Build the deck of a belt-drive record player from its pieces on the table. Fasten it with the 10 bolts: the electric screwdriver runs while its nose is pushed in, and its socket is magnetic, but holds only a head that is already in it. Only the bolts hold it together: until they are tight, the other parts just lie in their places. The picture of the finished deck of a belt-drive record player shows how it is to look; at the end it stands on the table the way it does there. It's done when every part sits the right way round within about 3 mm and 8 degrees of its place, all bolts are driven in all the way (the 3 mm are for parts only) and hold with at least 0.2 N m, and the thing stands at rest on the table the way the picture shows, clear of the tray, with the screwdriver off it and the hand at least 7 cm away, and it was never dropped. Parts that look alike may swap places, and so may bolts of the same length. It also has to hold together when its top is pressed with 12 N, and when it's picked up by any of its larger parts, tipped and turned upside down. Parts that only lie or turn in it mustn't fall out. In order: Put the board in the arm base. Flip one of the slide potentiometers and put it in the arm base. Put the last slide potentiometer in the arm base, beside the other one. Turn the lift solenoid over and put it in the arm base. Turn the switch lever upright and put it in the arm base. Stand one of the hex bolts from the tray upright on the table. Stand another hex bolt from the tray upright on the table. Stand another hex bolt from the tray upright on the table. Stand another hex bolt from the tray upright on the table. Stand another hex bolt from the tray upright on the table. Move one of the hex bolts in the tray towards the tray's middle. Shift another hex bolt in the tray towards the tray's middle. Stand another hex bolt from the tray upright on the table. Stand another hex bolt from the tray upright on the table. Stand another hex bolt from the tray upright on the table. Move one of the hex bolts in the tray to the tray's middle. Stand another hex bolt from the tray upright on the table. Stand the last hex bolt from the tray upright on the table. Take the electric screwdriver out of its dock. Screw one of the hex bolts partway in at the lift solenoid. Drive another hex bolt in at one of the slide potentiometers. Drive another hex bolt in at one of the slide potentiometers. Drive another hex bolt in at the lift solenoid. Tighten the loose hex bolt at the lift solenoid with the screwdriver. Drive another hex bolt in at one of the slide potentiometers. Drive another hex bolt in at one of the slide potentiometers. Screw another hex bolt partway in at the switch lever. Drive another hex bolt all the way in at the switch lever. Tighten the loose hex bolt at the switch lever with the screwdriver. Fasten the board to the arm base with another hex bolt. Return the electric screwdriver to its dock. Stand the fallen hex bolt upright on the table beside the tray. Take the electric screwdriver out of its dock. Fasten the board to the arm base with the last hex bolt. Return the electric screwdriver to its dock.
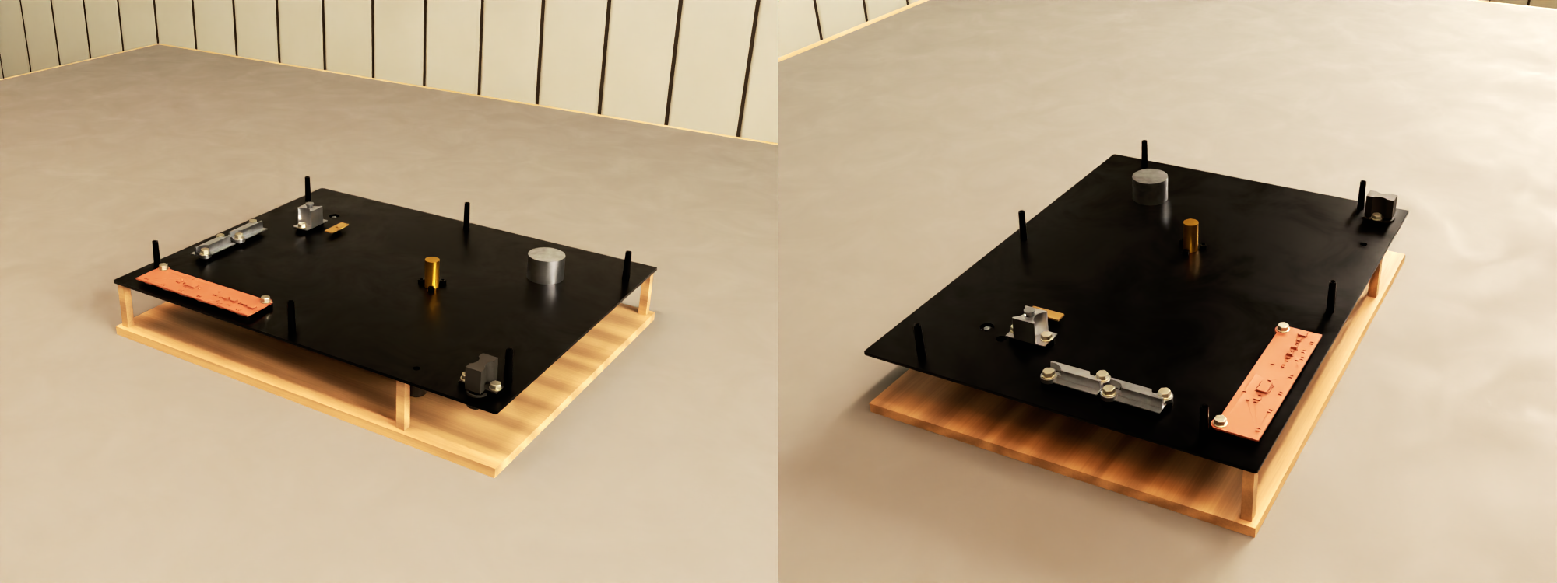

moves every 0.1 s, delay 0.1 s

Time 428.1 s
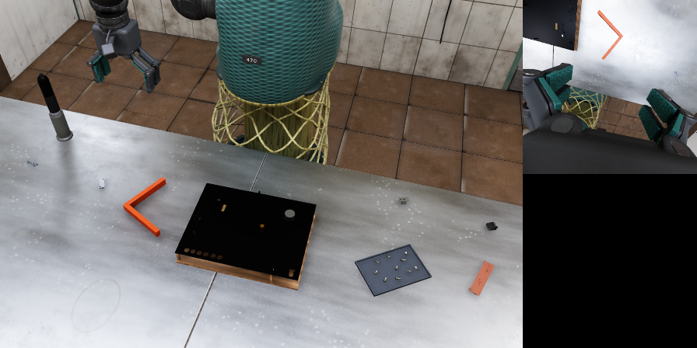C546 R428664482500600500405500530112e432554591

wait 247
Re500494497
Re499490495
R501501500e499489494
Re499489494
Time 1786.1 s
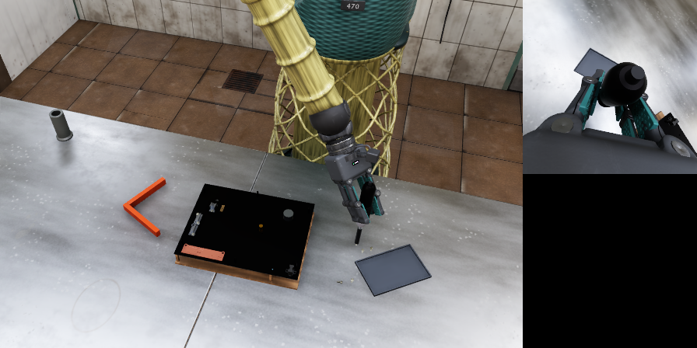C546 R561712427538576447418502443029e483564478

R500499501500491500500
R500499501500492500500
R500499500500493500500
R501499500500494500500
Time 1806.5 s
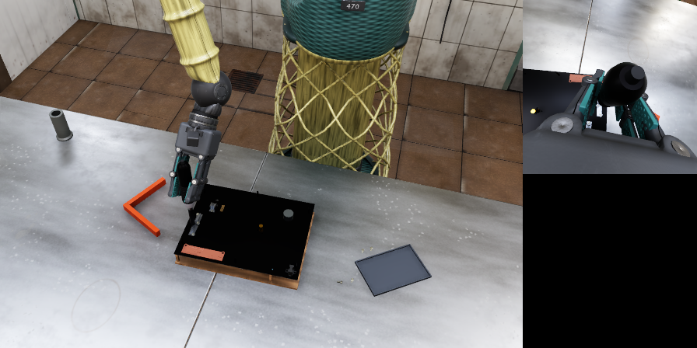C546 R461703434473576441410502544029e448548506

hold
hold
hold
hold
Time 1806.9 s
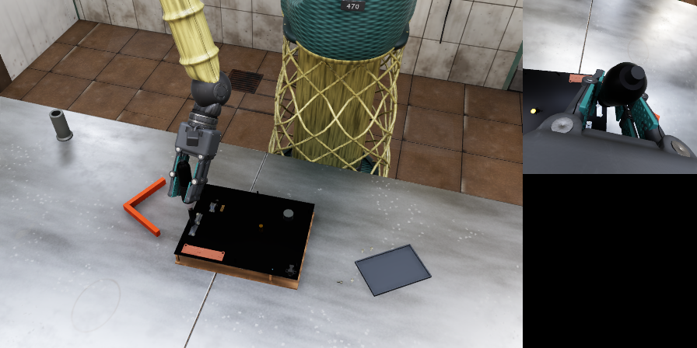C546 R461703435473576441410502544029e448548506

hold
hold
hold
hold
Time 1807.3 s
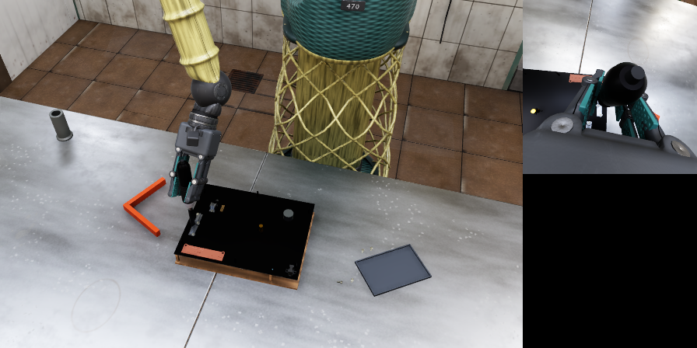C546 R461703435473576441410502544029e448548506

R500502500
hold
hold
R500503499
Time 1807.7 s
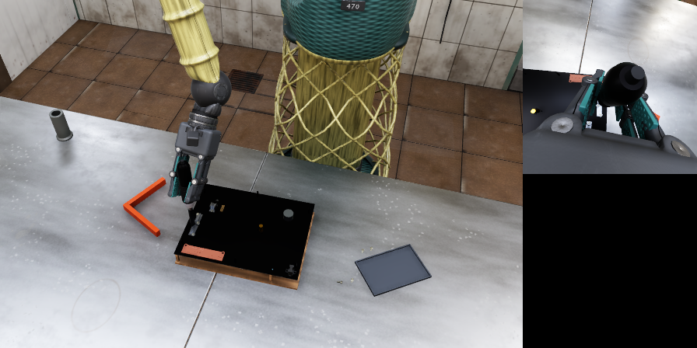C546 R461703435473576441410502544029e448548506

hold
R500502500
hold
hold
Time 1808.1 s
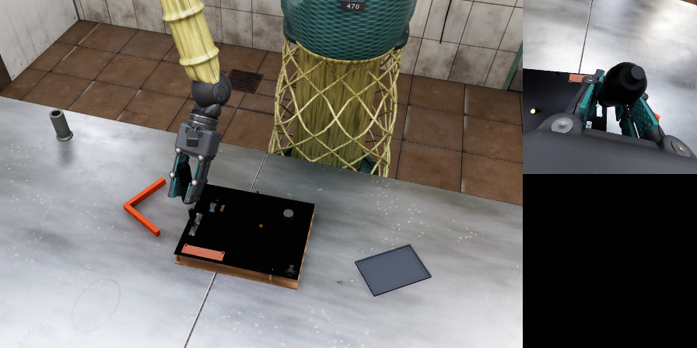C546 R461703434473576441410502544029e448548506

hold
hold
hold
R500503500
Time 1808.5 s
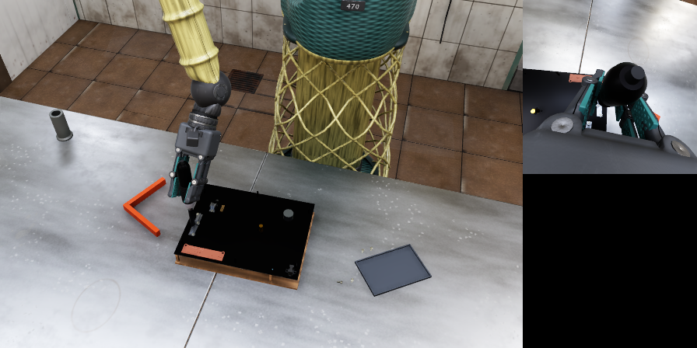C546 R461703435473576441410502544029e448548506

hold
R500502499
hold
hold
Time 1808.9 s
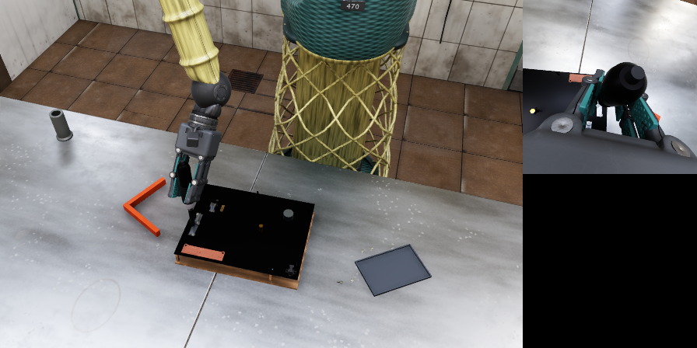C546 R461704434473576441410502544029e448549505

R500502500
hold
hold
R500502500
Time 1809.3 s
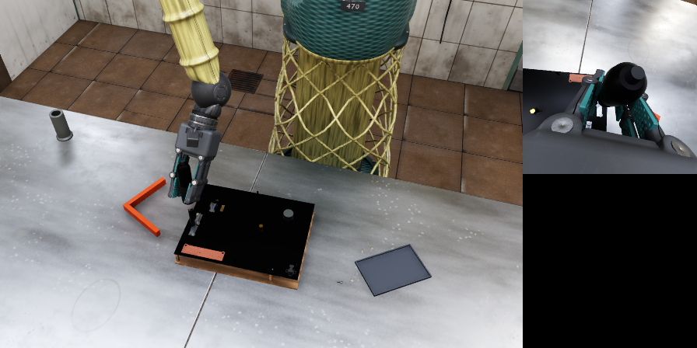C546 R461704434473576441410502544029e448549505

hold
hold
R500503500
hold
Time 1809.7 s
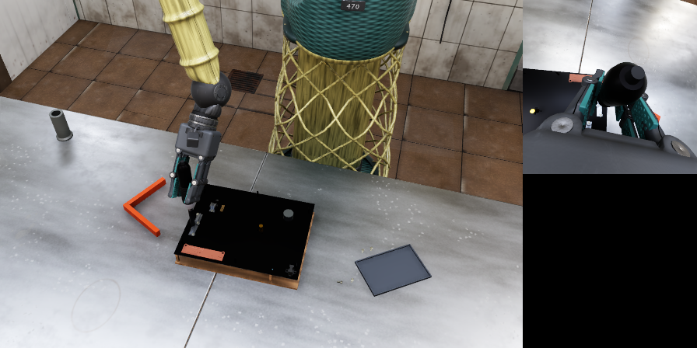C546 R461704435473576441410502543029e448549505

R500502499
hold
hold
hold
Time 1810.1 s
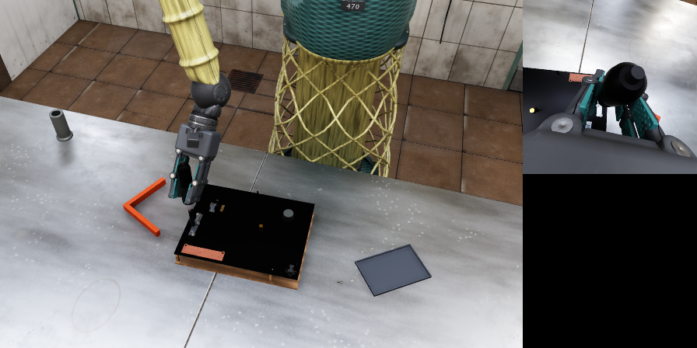C546 R461704434473576441410502543029e448549505

hold
hold
Re561484476
hold
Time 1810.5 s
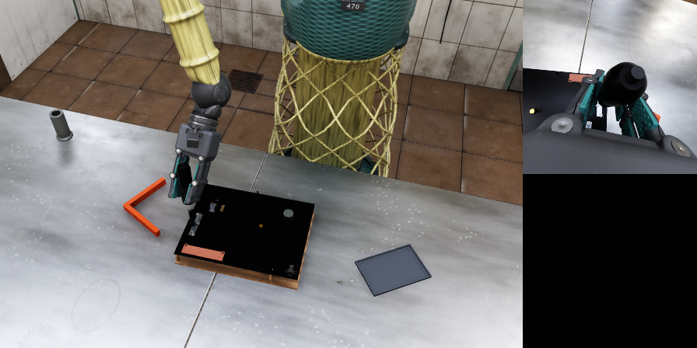C546 R461704434473576441410502543029e448549505

R502500499
R501500500
R498500501499501499500
R495498502499500496500
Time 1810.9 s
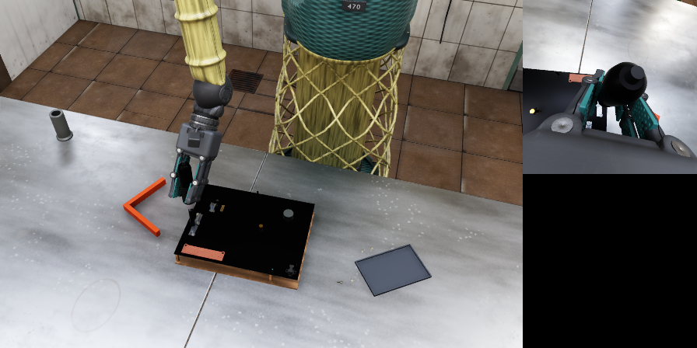C546 R461704434472576441410501544029e464544499

R494497503497500494500
R492498504496500493500
R490498505495500492500
R489498506494500490500
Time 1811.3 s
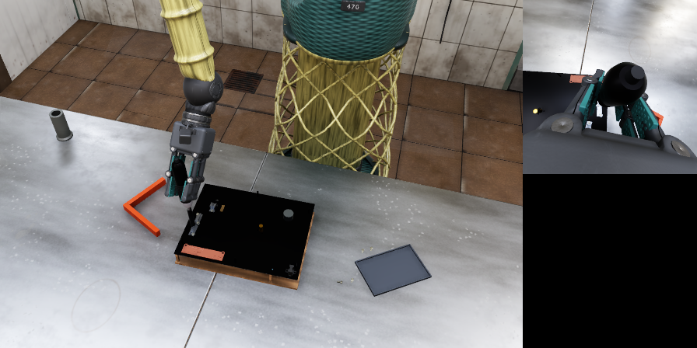C546 R458703436479576438410510543029e451546506

R489499507494501490500
R489499506494501491500
R490500506495500491500
R492499505495500493500
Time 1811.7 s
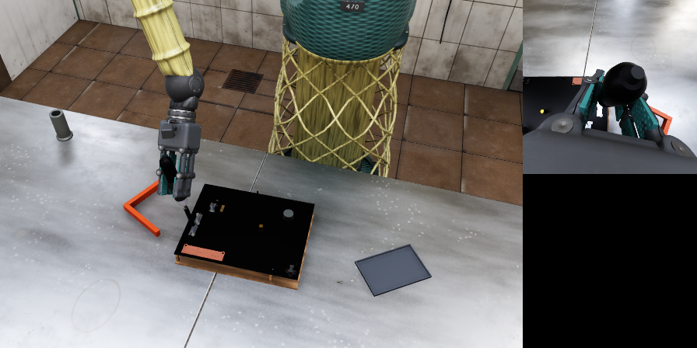C546 R454704438489573432413526542029e428554520

R496496503497500496500
R499493501
hold
hold
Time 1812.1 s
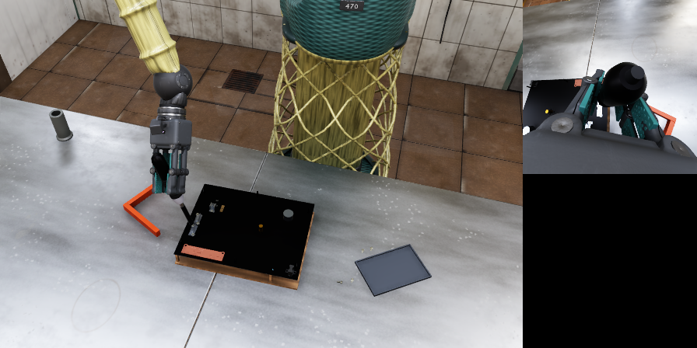C546 R451703439495570429415534541029e418559528

hold
hold
hold
hold
